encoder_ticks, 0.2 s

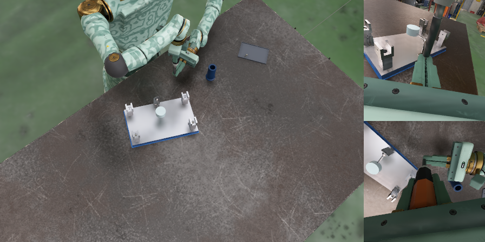R joints 112 22 -88 115 140 -111 97, 388 -40 263, 0 0 -100, -54 84 0, 30. L joints 27 37 -57 121 -123 22 -34, 384 -33 113, 30 -93 -19, -95 -31 0, 3. Torso joints 275. Base. Camera 1129 -754 1795, -29 31 -90, 65 76 6
3327,2293,1049,3352,3636,782,3149,30,2353,2471,1398,3422,648,2300,1657,3,275,0,0,2048

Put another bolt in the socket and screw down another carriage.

3329,2292,1048,3353,3635,782,3151,0,2353,2471,1397,3421,650,2299,1656,16,275,0,0,2048
